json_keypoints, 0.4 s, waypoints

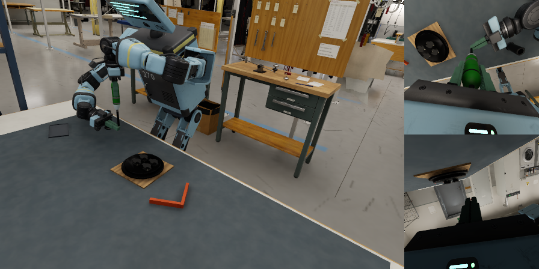R 440 76 867, -24 95 -21, -97 -24 0, 2. L 442 83 1054, -1 1 -100, -51 -86 0, 33. Base. Camera 1126 1044 1466, -74 -49 -47, -59 80 10
{"right": {"points": [468.7, -38.3, 892.0, 450.3, 78.2, 867.1, 429.4, 72.9, 867.2]}, "left": {"points": [442.9, 82.1, 1173.8, 428.1, 60.6, 1053.7, 455.1, 105.7, 1053.8]}, "base": [0.0, 0.0, 0.000]}

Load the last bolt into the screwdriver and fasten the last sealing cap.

{"right": {"points": [469.7, -38.5, 893.1, 450.5, 77.8, 868.2, 431.2, 72.9, 868.2]}, "left": {"points": [444.0, 81.3, 1173.9, 436.6, 74.9, 1053.8, 449.8, 89.9, 1053.9]}, "base": [0.0, 0.2, 0.000]}
